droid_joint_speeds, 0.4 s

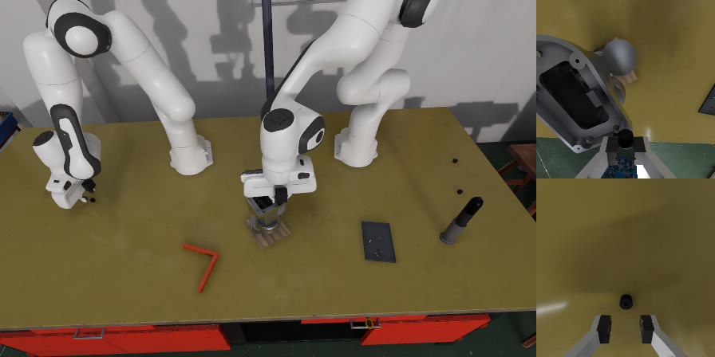R joints -54 17 -7 152 11 11 32, 248 -727 44, 0 0 -100, -98 22 0, 30. L joints -8 6 50 132 -7 44 50, 447 12 219, 0 0 -100, -5 100 0, 15. Camera 969 -6 884, -67 -2 -74, 2 100 -4

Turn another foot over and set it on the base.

[-0.04, 0.10, 0.06, -0.02, 0.05, -0.08, -0.04, 0.63, 0.01, 0.04, -0.01, 0.00, -0.04, -0.02, 0.03, 1.00]
